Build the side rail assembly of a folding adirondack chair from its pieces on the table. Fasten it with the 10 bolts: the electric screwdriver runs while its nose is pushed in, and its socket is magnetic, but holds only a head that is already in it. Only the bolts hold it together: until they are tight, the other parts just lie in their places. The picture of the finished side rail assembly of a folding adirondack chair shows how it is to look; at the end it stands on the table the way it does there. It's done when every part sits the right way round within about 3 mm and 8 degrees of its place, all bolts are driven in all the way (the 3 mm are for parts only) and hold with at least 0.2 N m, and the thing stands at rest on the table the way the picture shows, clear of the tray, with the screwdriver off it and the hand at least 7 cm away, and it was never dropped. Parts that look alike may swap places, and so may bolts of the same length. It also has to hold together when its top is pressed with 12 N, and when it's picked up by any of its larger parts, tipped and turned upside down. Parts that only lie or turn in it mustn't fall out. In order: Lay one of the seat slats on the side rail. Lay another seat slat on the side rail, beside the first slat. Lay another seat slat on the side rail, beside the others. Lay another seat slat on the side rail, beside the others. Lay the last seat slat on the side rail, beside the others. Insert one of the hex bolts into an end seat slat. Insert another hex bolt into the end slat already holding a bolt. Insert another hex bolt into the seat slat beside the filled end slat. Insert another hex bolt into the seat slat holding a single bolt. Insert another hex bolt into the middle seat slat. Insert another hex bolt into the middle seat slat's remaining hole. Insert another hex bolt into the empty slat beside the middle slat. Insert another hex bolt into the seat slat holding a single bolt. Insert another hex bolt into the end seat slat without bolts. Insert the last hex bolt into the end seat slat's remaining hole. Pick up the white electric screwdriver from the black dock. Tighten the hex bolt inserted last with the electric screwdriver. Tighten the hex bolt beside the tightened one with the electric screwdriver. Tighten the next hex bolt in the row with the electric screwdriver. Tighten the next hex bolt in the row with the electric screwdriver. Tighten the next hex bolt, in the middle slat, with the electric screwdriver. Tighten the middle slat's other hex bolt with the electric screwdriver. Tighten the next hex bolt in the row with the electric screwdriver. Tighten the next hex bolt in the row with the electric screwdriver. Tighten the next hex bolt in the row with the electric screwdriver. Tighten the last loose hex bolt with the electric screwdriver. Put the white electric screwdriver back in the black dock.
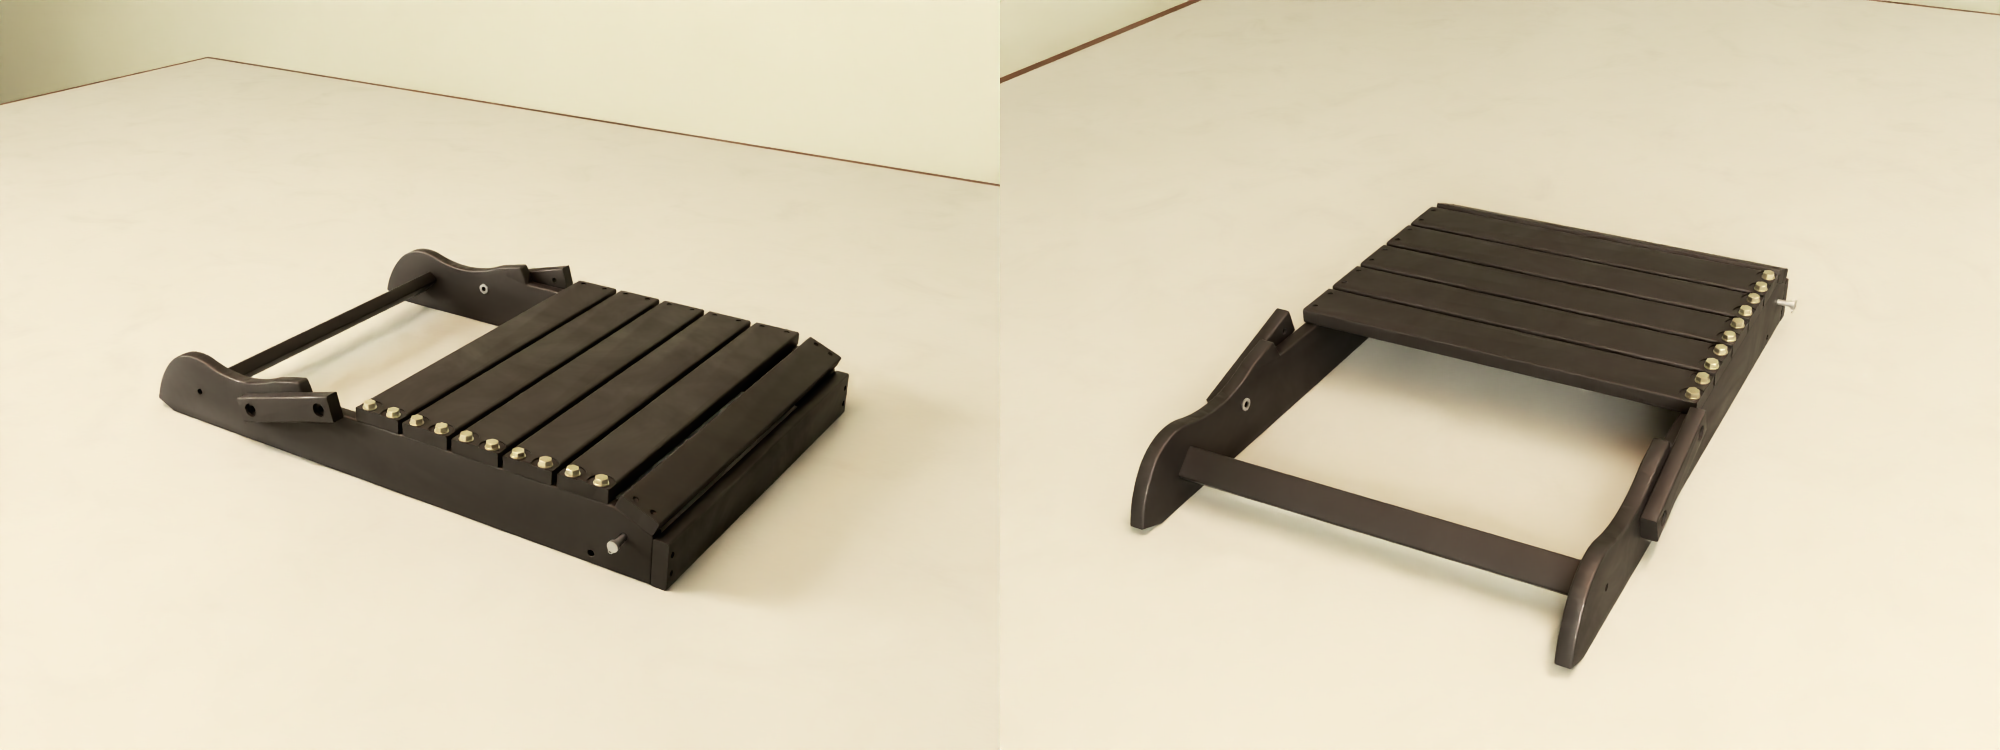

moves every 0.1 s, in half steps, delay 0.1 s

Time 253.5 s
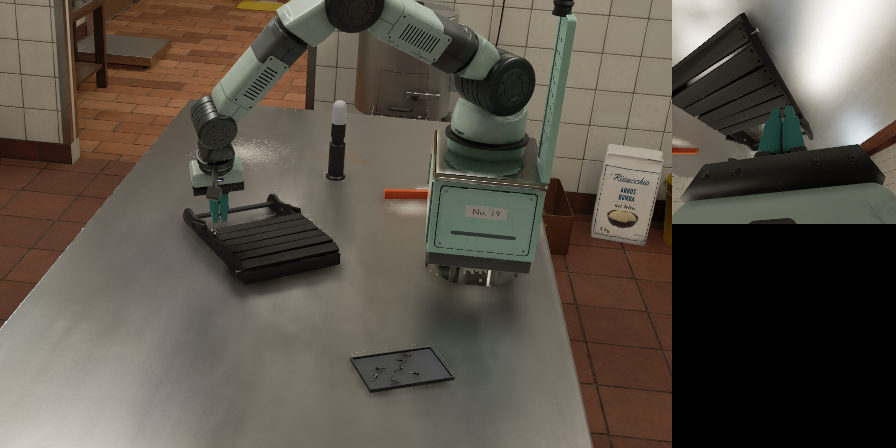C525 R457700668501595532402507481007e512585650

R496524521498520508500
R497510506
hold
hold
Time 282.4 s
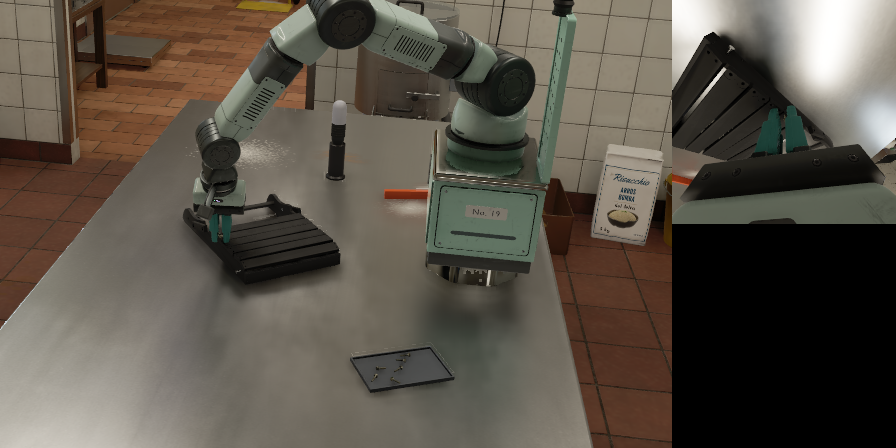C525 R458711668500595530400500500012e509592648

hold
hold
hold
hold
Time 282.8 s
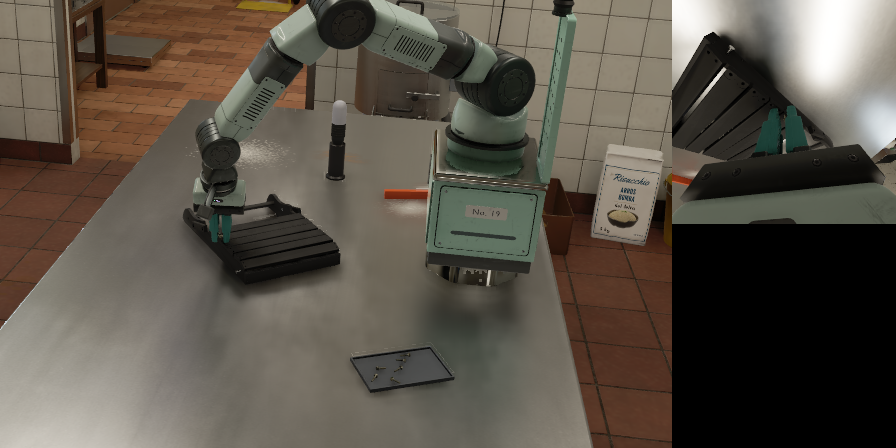C525 R458711668500595530400500500012e509592648

hold
hold
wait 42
R500496500
R500490500
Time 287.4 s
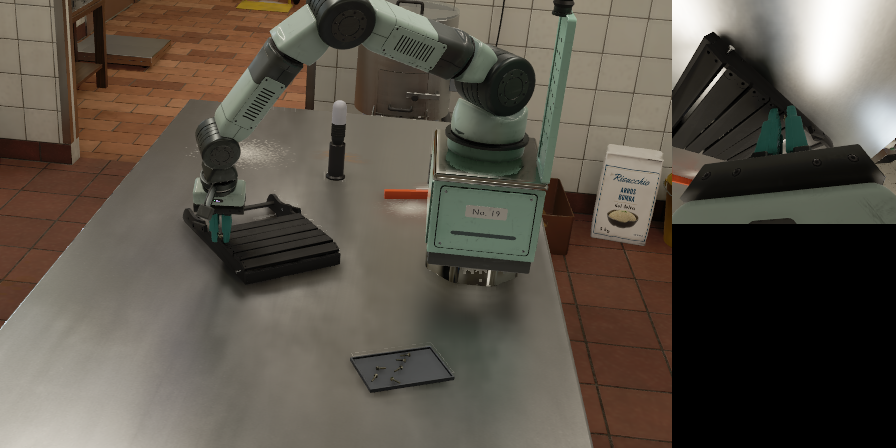C525 R458711668500595530400500500012e509592648

R501476497499500498500
R501460490498498497500
R506446474495494491500
R512442452492492486509
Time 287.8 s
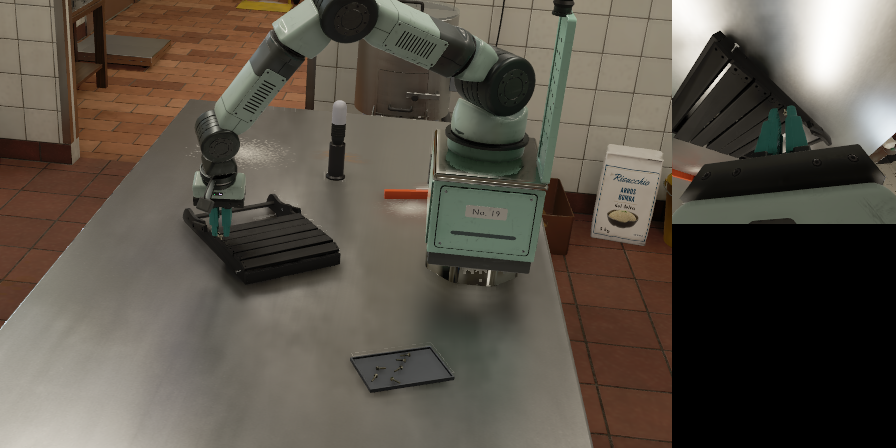C525 R458705667501596529400502498012e512586650

R518446430488488479500
R524454413484484472500
R530468403482480469500
R537480391480478468500
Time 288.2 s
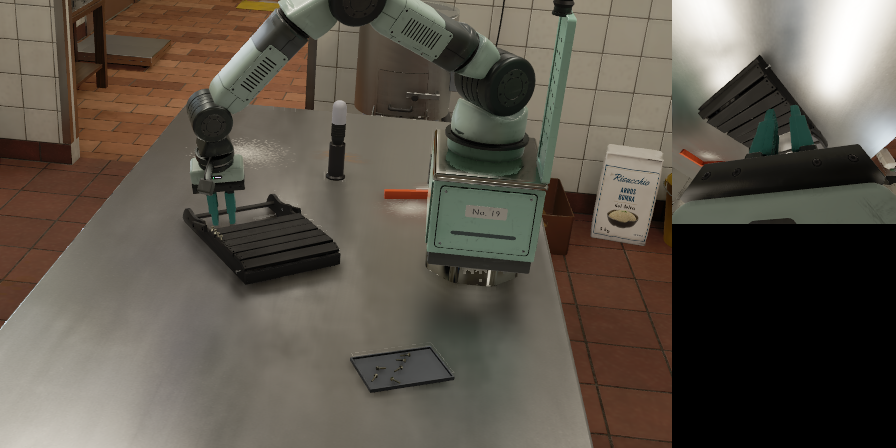C525 R461695654512597522402514490021e513582651

R545490392478478469500e486520503
R551494395473480469500
R558498400472480470500
R565504399471480473500
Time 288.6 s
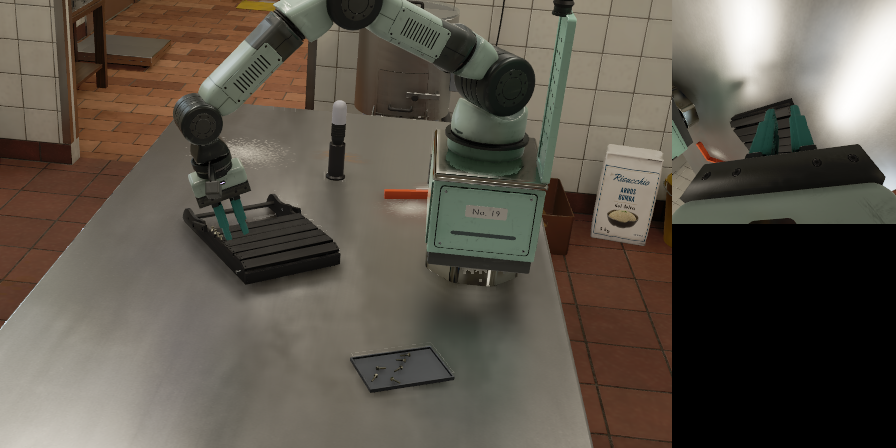C525 R470692632531595510410532471021e511586651

R569508399469480474500
R569510406470480476500
R573512410466480476500
R574512416465482479500
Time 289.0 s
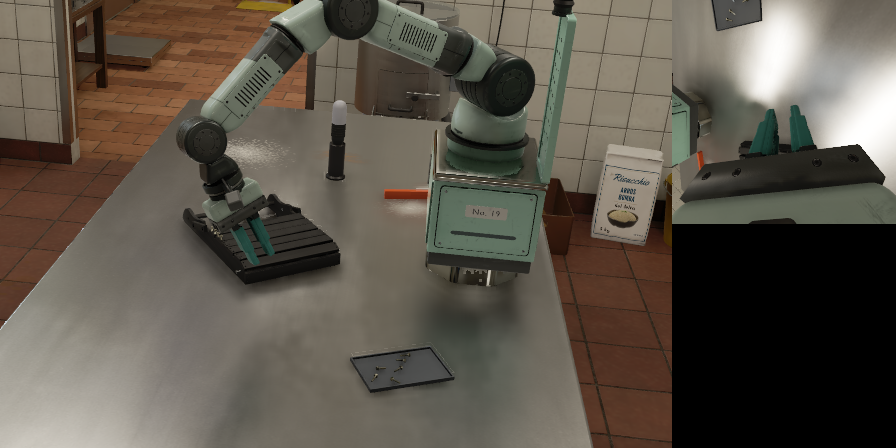C525 R485693609549587495424540448021e509592649

R577512422463484480500
R583516423462484482500
R586522428461484483500
R590528431462484485500
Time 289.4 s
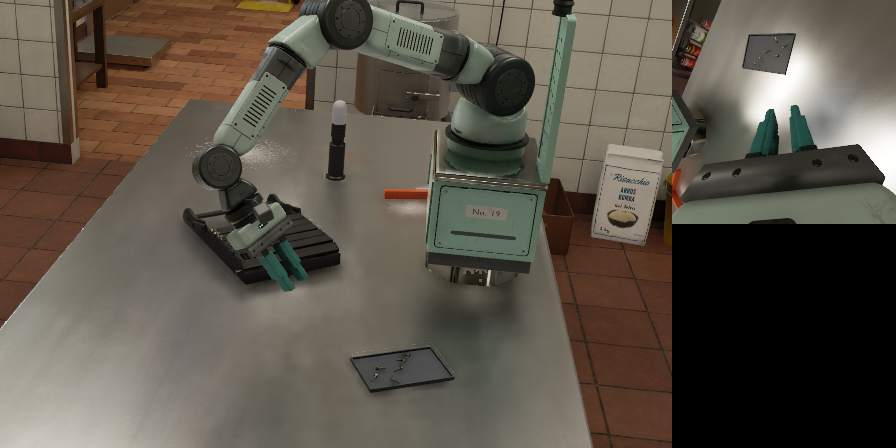C525 R502696592562576480437533430021e507598648

R592536439460486486500
R590540449459488489500
R585544454463490491500
R578546456466490492500
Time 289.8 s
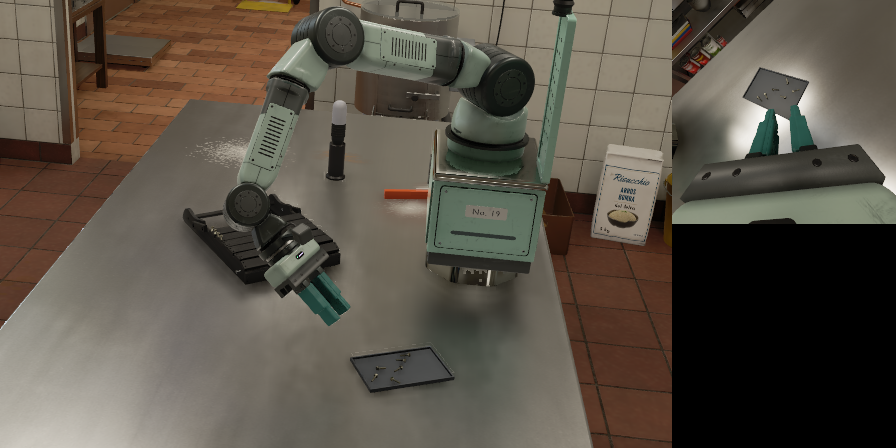C525 R521703580571562467448515416021e503609649

R561548466471494493500
R545546474478496494500
R530536483487496498500
R516526488493498499500
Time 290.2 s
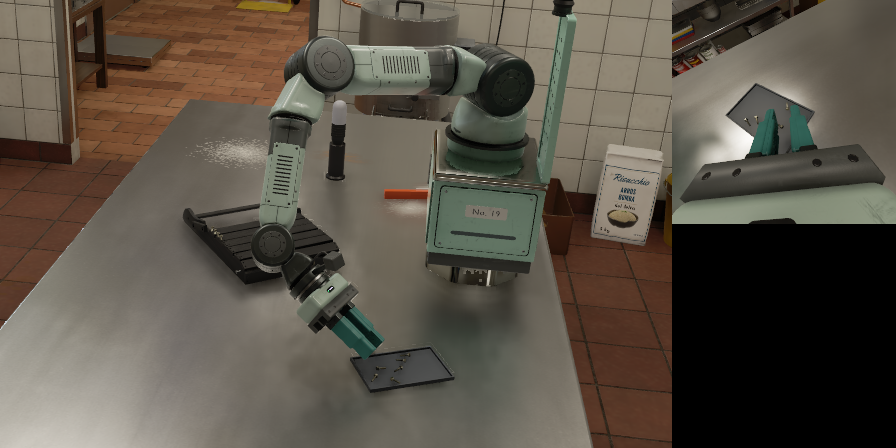C525 R532712574575553460452503412021e501620648

hold
R502504499
R500500500
hold
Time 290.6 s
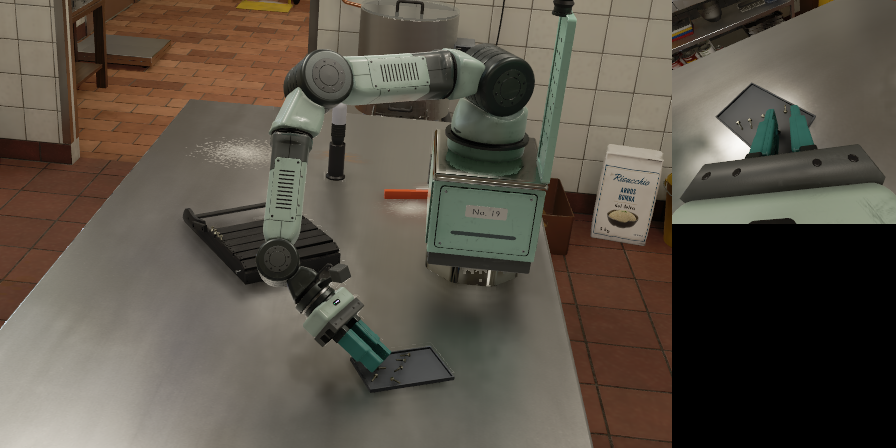C525 R534715572576551459452500412021e501624648

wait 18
R502500499500500500495
R505502497
R510504494500502500500
R519508489500504500500
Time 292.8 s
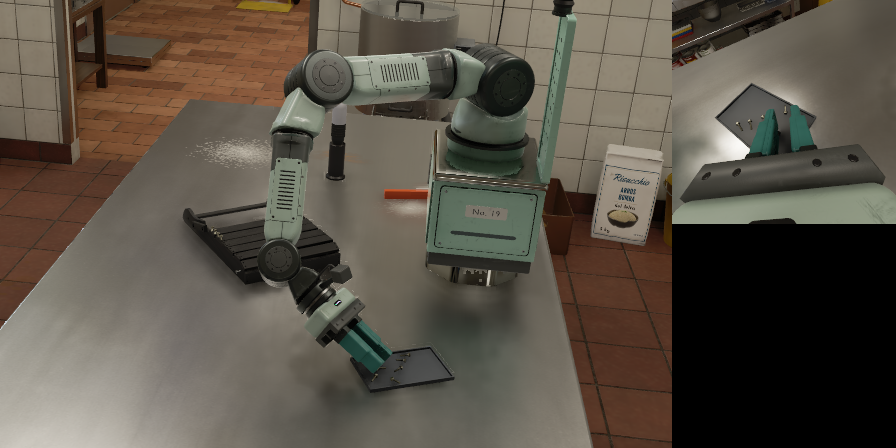C525 R535716571575551459452500412021e502624647

R523510487500504500500
R521512488500504500500
R514512492
R509510495
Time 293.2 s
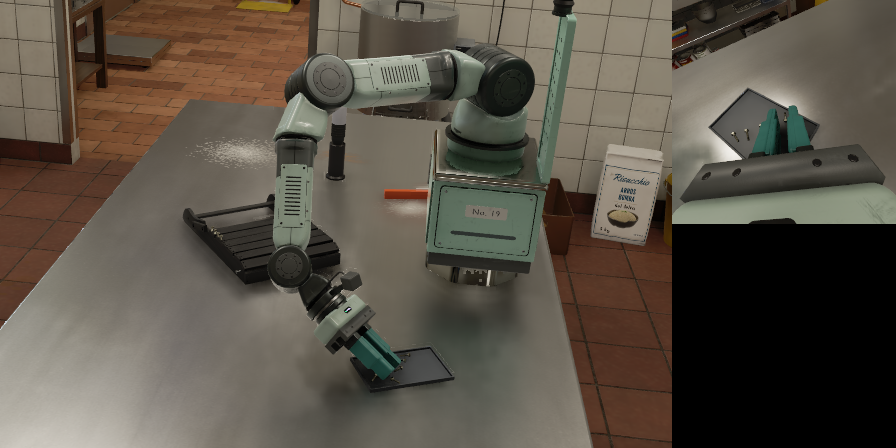C525 R539718569574551457450500414016e502626646

R505504497
R503502498
R502502499500500500503
R499504498
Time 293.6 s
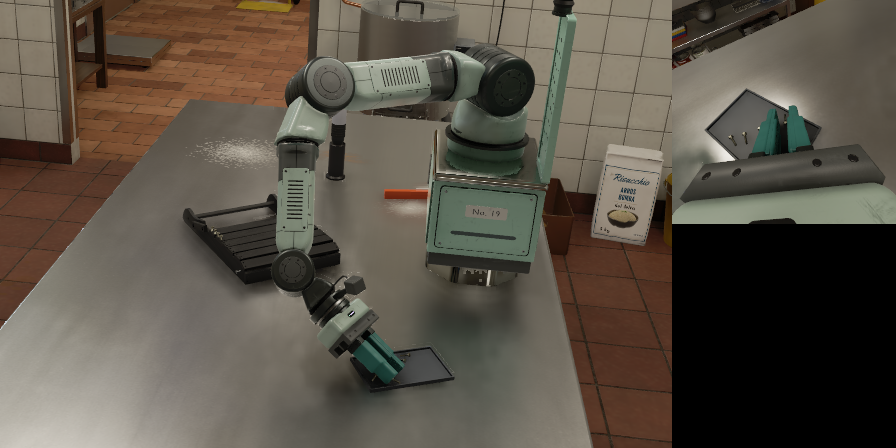C525 R540719569574551457450500414016e502626646

hold
R500502500500500500495
hold
hold
R500502500500500500505
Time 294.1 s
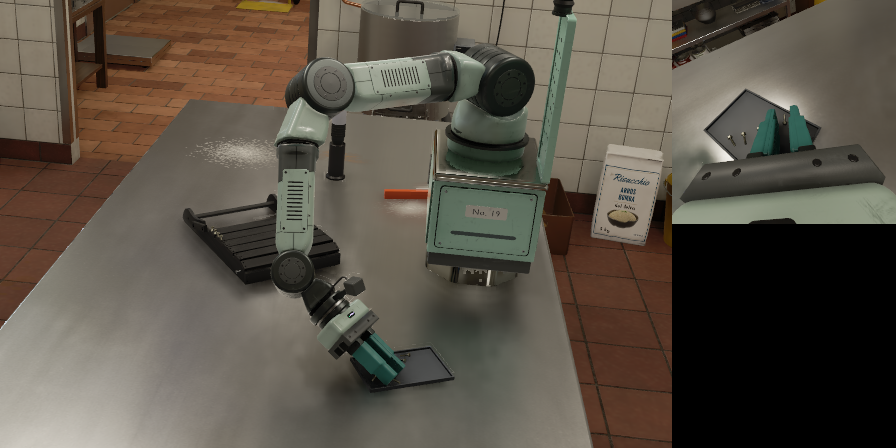C525 R540719568574551457450500414018e502627646

R500502500500500500514
hold
hold
R498502501501500502497
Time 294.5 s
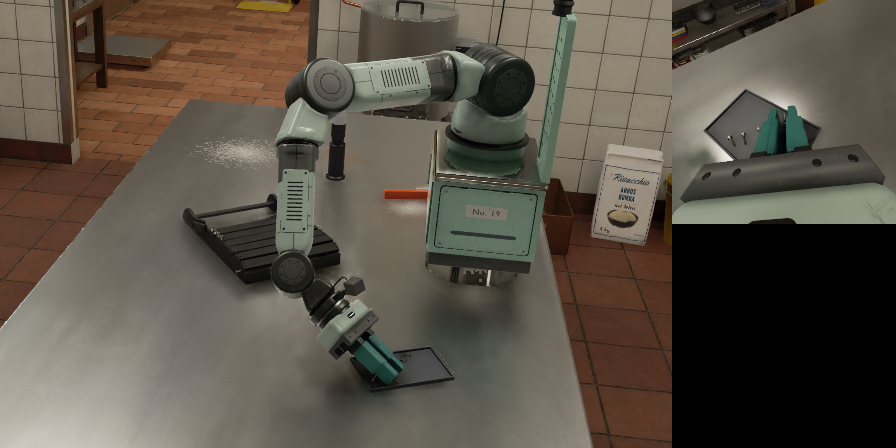C525 R539719568574551457450500414023e502627646

R498502501501500502495
R500502500
hold
R500502500500500500495
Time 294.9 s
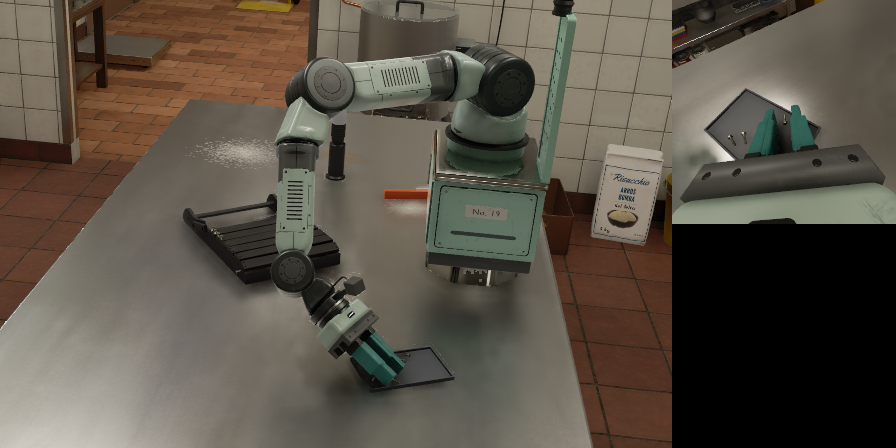C525 R539719568574551457450500414021e502626646

R500502500
hold
R502502499500500500496
hold
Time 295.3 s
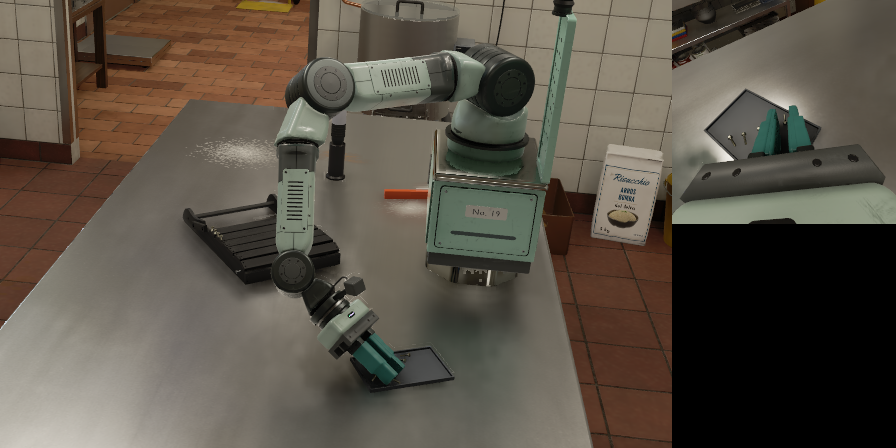C525 R540719568574551457450500414013e502627646

hold
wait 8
R500502500501500502496
hold
R498502501500500500496
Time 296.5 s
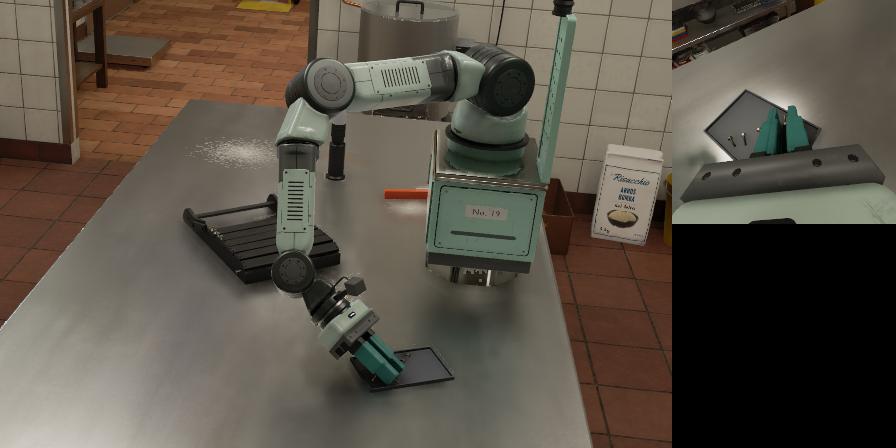C525 R540719568574551457450500413009e502627645

R499502503500500500497
hold
R500502500
hold
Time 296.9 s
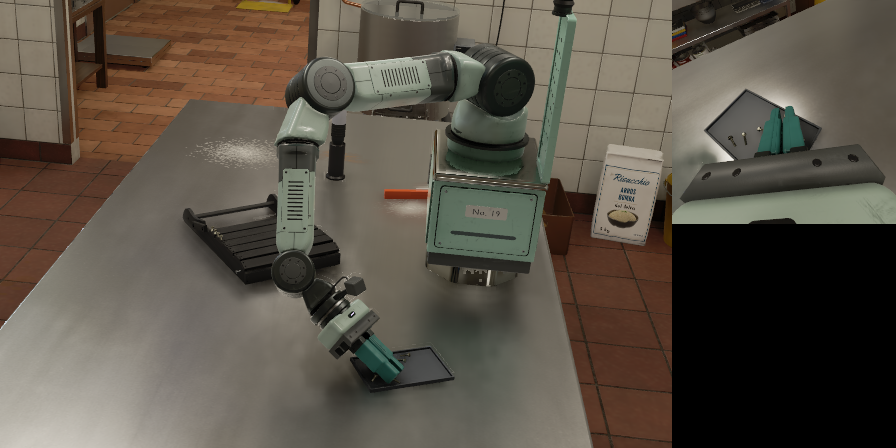C525 R540719568574551457450500413007e502626646

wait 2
R502498499
R502494499
R502490499
R500492500
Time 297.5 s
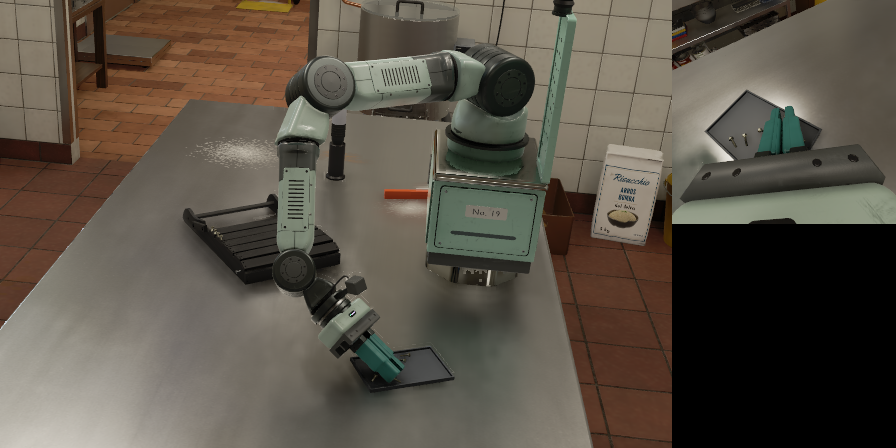C525 R540718568574551457450500413007e502626645

R500496500
hold
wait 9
R498492501
R492484502503502501500
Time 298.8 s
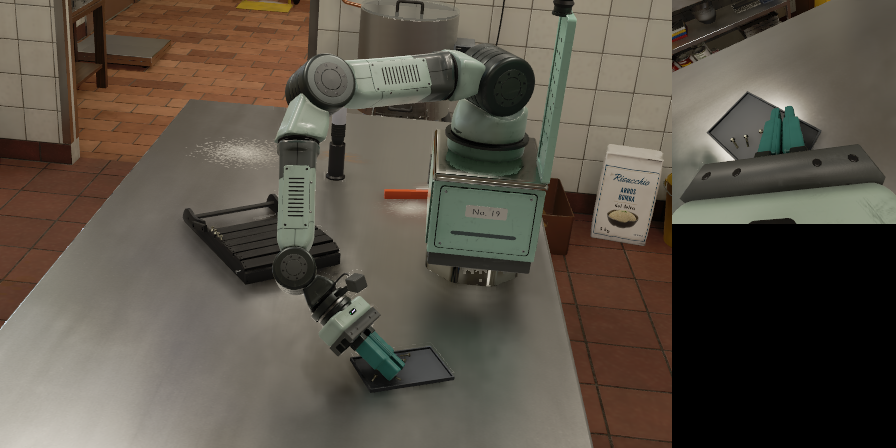C525 R540718568574551457450500413007e502625646

R479468507505502502500
R466454513511502503500
R446446522517502506500
R430448530526504509500
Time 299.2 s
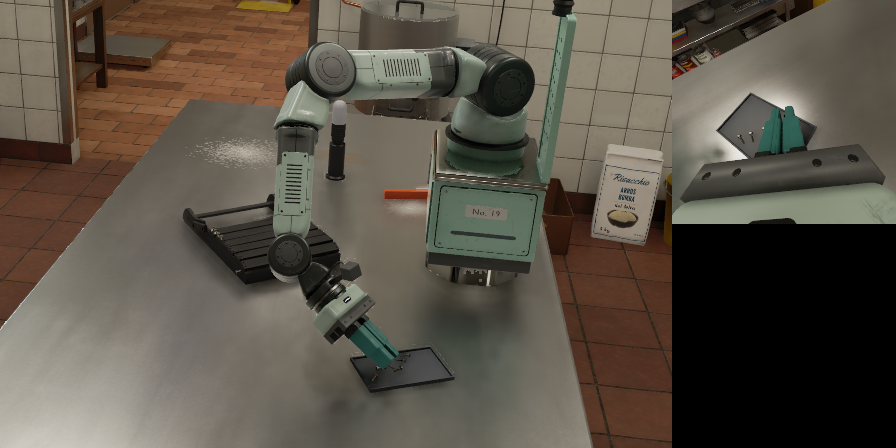C525 R536712570573554458449503414007e502618647

R421454540528506509500
R418460546528508509500
R410468553529508511500
R411476557532510512500
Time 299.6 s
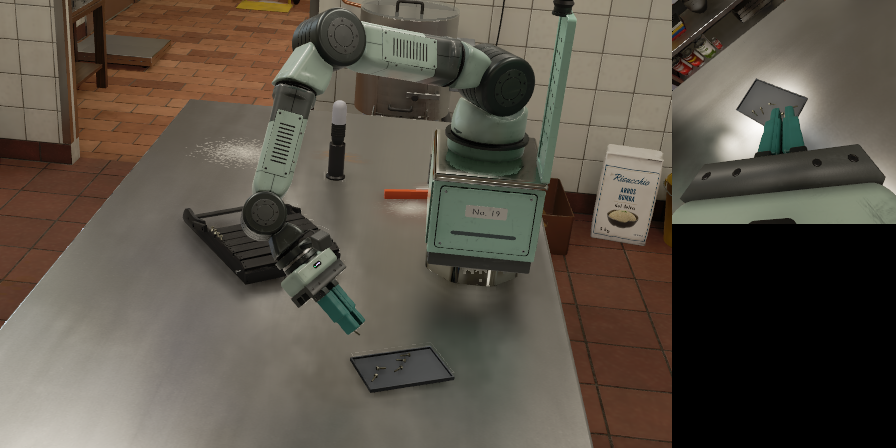C525 R520702578568566466444516418007e505603647

R409480563533512514500
R412484564532512516500
R417486565530514517500e507474508
R421488572530516517500
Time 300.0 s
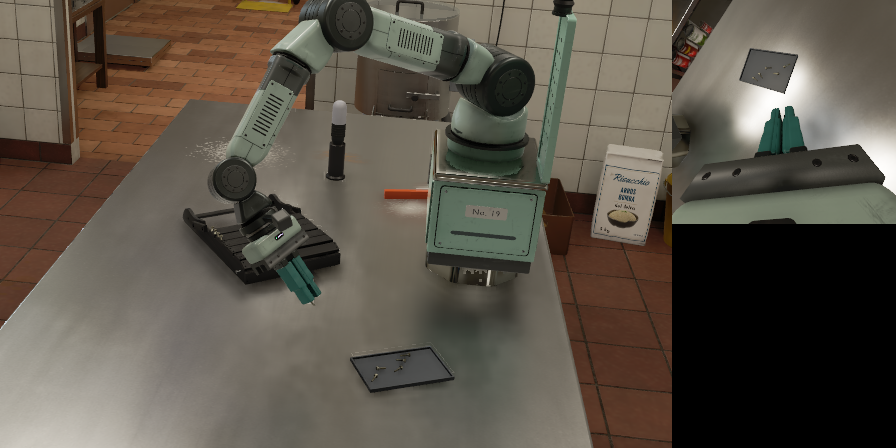C525 R500697592557579479435528430007e508594648

R425488579530516517500
R431488578529516518500
R433488584530518520500
R437490588529520523500
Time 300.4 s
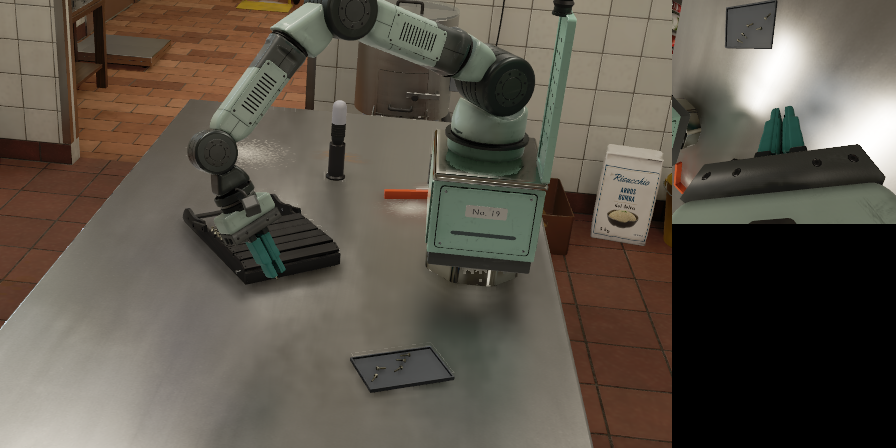C525 R486694606546588489425533443007e509590650

R441494591529520523500
R445496593527522524500
R451502592525522525500
R452506594525522525500
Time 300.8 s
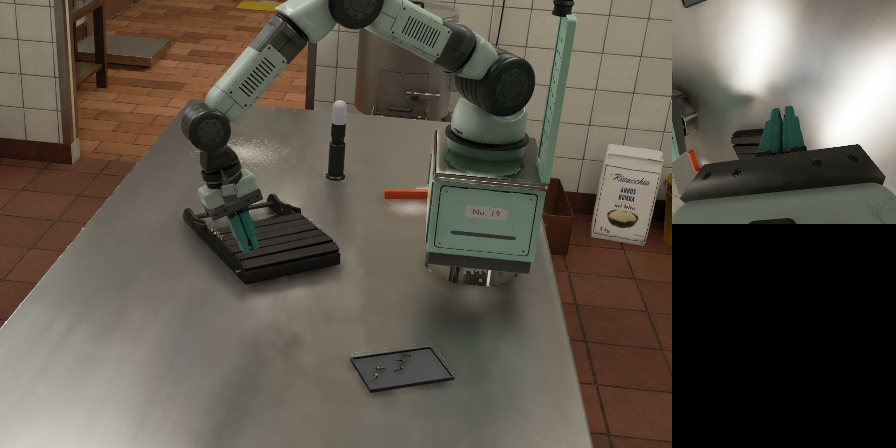C525 R474693625531595502412530462007e512584651

R456512594525522525500
R460518601525522527500
R464524603522522527500
R468530601521522525500
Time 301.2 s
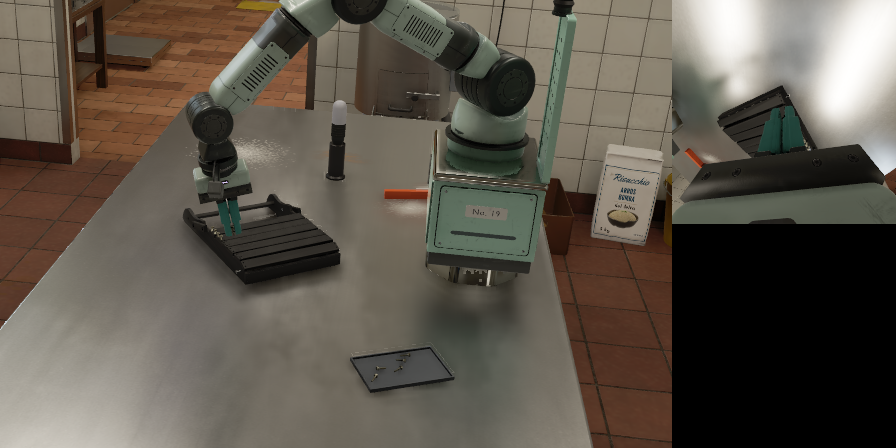C525 R465695646515598516403518482007e514582651

R474536588520520523500
R483540572516516521500
R490536547510510513500
R494528526507506508500
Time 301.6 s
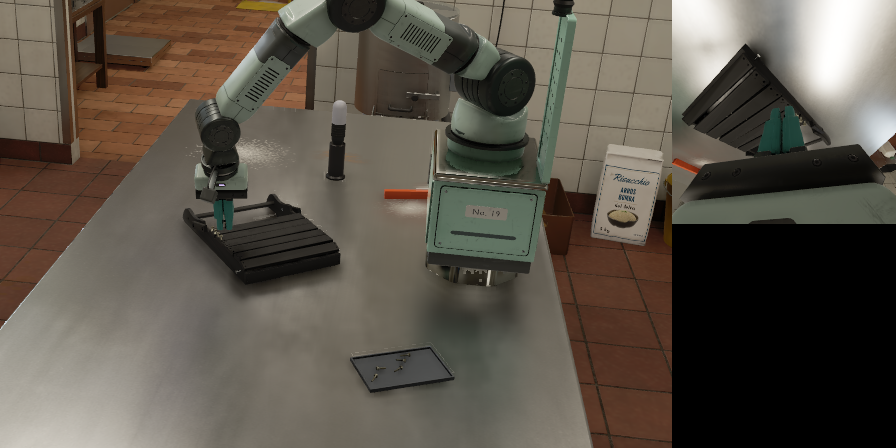C525 R460703665502596528400502498007e512586648

R498514508
hold
hold
hold
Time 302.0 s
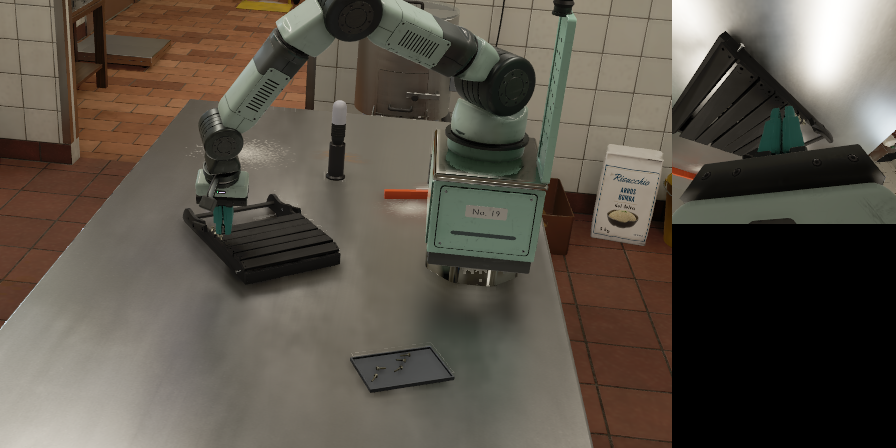C525 R459706667500595530400500500007e512588647

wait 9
R500504500
R500508496
R501512493
R501516490
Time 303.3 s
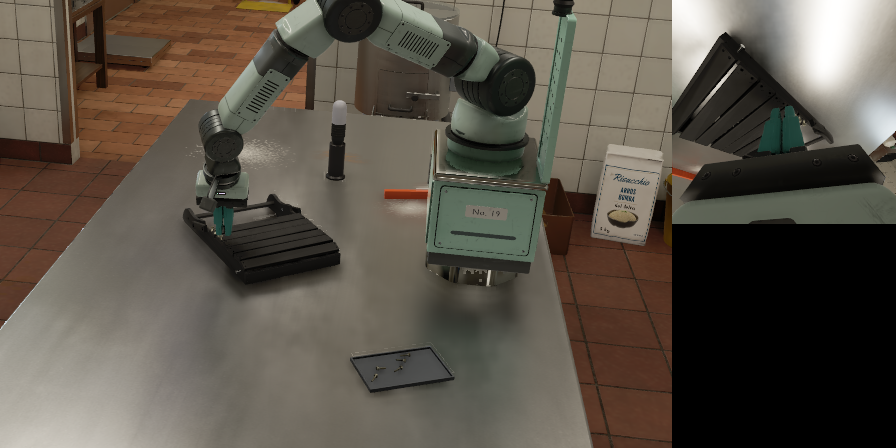C525 R459707667500595530400500500007e512588647

R501514493
R502510495
R501506497
hold
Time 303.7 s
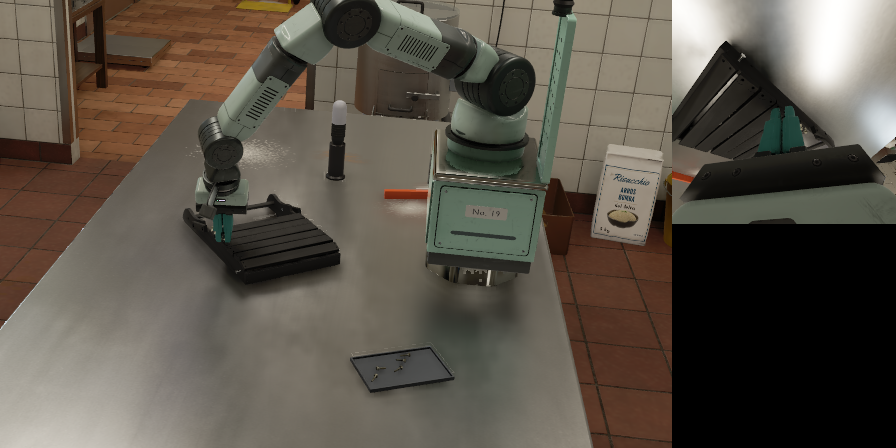C525 R460709665500595530400500500007e511591646

R500502500
hold
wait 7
R497500499
hold
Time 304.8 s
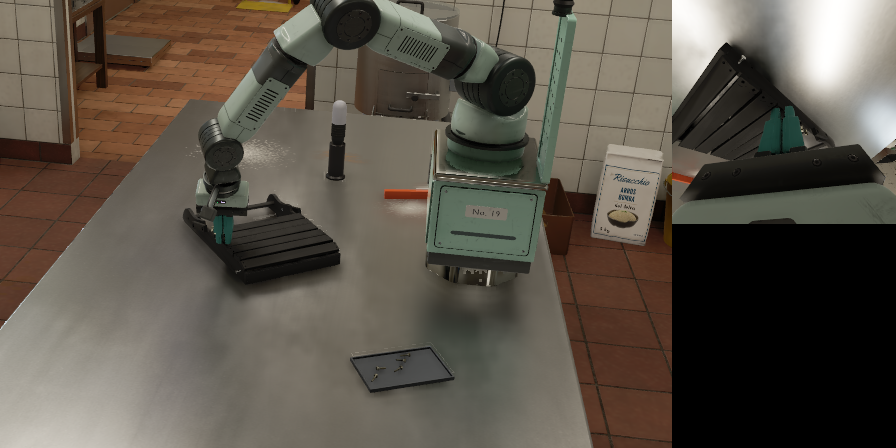C525 R459710665500595530400500500007e511591646

hold
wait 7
R500504500
R500508500
hold
